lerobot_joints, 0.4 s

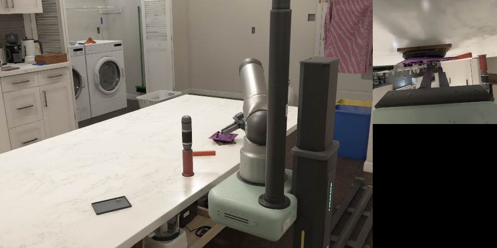R joints 55 64 -19 74 69 100 33, 421 -418 54, 59 71 -38, -77 64 0, 16. Torso joints 444. Base. Camera -466 1115 604, 56 -78 -28, -82 -58 -3
{"j1.pos": 55.2, "j2.pos": 64.3, "j3.pos": -19.4, "j4.pos": 74.2, "j5.pos": 68.9, "j6.pos": 100.2, "j7.pos": 32.7, "grip.pos": 14, "t1.pos": 443.6, "forward.pos": 0.0, "left.pos": 0.0, "turn_left.pos": 0.0}

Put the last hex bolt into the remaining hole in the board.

{"j1.pos": 44.9, "j2.pos": 53.6, "j3.pos": -20.9, "j4.pos": 89.4, "j5.pos": 67.1, "j6.pos": 88.9, "j7.pos": 30.7, "grip.pos": 14, "t1.pos": 443.6, "forward.pos": 0.0, "left.pos": 0.0, "turn_left.pos": 0.0}
